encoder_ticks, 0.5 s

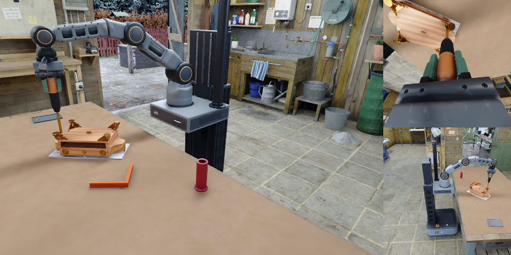R joints 7 47 50 0 83 -82, 647 -75 296, -1 -1 -100, 97 -26 -1, 34. Torso joints 500. Base. Camera 949 977 549, -66 -65 -39, -71 70 3
2131,2584,2617,2048,2991,1114,34,500,0,0,2048

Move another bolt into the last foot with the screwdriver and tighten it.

2131,2589,2613,2048,2990,1114,20,500,0,0,2048
